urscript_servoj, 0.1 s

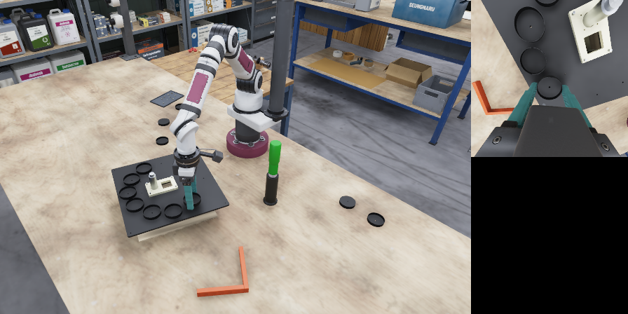R joints -25 39 89 -17 61 54, 410 188 111, -1 0 -100, -72 -70 1, 51. Camera 798 796 810, -54 -58 -61, -74 67 1
servoj([-0.4299, 0.6882, 1.5471, -0.2882, 1.0641, 0.9424])
rq_move(91)

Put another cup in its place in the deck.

servoj([-0.4301, 0.6921, 1.5480, -0.2869, 1.0587, 0.9443])
rq_move(106)
